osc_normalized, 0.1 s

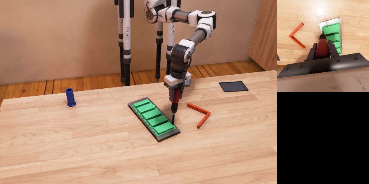R 825 -51 189, -1 0 -100, 30 -95 -1, 35. Base. Camera 1693 -405 894, -79 17 -59, 20 98 0

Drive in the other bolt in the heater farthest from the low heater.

[-0.001, 0.003, -0.003, 0.000, 0.000, 0.000, 1.00, 0.000, 0.000, 0.000]
